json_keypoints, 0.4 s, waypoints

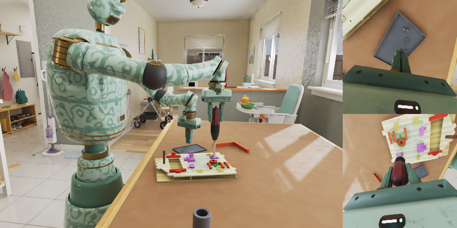R 582 -67 202, 1 -1 -100, -96 -27 -1, 34. L 462 92 47, 0 0 -100, -87 49 0, 2. Base. Camera 536 -992 410, -15 97 -20, 99 15 0
{"right": {"points": [580.7, -65.4, 322.4, 608.0, -59.4, 202.6, 555.8, -73.8, 202.3]}, "left": {"points": [461.7, 91.2, 167.3, 452.4, 97.0, 47.3, 471.3, 86.2, 47.3]}, "base": [0.0, 0.0, 0.000]}

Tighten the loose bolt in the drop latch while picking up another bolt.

{"right": {"points": [581.9, -65.8, 317.9, 602.8, -60.8, 197.8, 560.1, -72.9, 198.0]}, "left": {"points": [462.8, 92.0, 166.9, 453.6, 96.4, 46.9, 471.1, 86.7, 46.9]}, "base": [0.0, -0.4, 0.000]}
